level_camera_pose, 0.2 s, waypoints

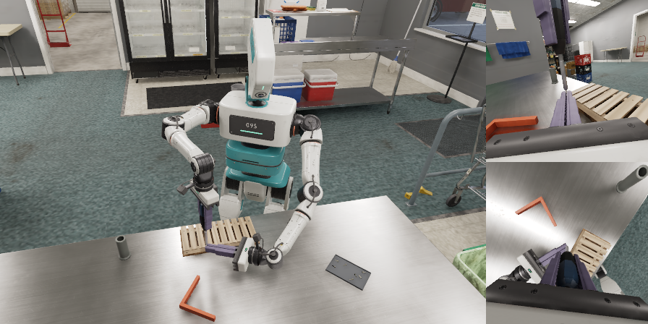R -113 836 859, 0 100 -1, -55 1 83, 30. L -104 964 854, -95 13 29, 29 0 96, 2. Base. Camera 1035, 2 55 83, 100 -3 0
R472709465500600499445501583030 L474741464405513529529500596002 B500500500

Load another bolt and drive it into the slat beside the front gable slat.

R472709465500600499445500583000 L474741464405512529529500596000
